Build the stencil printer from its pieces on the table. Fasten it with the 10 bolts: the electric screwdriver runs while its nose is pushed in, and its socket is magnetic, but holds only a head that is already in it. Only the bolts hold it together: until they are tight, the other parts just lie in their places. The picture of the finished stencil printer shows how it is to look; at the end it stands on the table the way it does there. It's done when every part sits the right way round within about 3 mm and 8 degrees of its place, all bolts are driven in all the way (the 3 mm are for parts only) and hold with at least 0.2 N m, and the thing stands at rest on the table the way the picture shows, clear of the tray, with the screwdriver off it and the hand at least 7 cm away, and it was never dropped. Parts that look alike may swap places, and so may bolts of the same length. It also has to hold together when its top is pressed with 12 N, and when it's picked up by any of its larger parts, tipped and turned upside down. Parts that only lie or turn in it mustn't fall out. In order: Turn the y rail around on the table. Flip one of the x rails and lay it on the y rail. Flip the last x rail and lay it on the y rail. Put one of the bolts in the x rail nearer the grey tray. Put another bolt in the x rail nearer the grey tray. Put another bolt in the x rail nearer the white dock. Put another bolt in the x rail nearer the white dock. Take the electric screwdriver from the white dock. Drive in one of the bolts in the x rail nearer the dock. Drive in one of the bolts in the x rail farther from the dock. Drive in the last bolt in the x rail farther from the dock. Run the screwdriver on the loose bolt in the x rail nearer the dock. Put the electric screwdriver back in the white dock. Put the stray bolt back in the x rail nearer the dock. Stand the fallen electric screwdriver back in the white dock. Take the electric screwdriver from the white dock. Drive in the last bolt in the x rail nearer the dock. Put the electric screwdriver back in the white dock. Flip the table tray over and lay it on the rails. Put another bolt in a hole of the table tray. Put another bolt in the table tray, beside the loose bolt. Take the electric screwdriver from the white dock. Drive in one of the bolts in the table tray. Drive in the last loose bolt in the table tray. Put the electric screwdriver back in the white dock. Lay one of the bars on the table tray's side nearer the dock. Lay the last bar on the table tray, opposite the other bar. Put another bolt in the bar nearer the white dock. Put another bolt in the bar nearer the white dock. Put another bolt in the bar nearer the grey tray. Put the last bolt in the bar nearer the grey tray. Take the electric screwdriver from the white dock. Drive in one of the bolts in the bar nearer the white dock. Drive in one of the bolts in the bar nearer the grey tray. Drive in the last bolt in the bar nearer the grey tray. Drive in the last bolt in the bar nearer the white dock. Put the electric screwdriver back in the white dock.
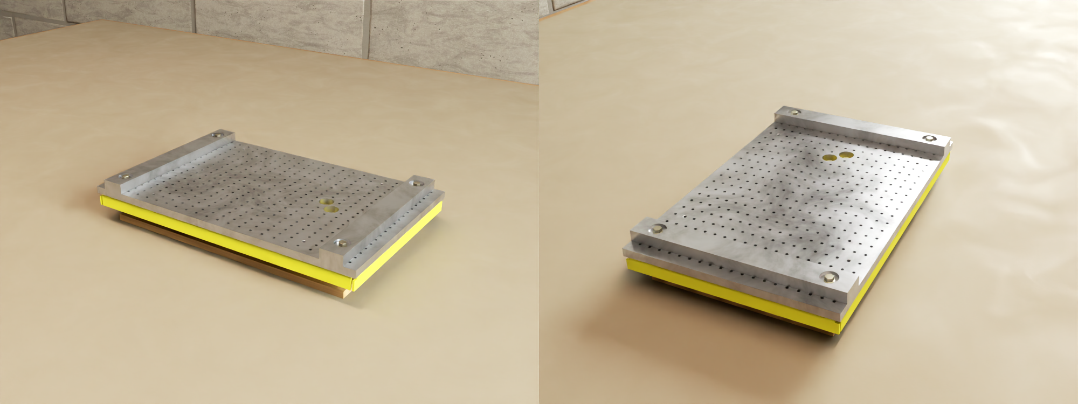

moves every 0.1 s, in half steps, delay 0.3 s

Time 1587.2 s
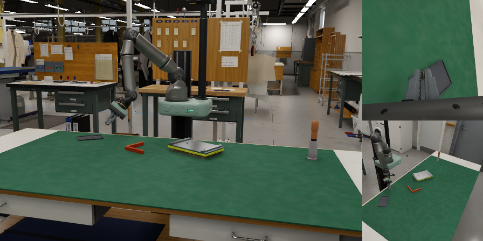C511 R396612767445568451423437499006e427483811

R533500483522472509500
R533500483520472509500
R532500485520472509500e531488466
R534500485520472509500
R533500481519472508500
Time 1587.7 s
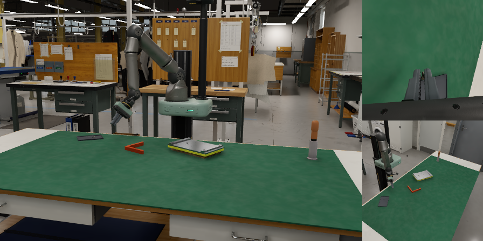C511 R405613762451573453434434465006e434480802

R533500481519470508500
R533498481519470508500
R533498481519470507500
R531498483519468508500
R531498483517468508500
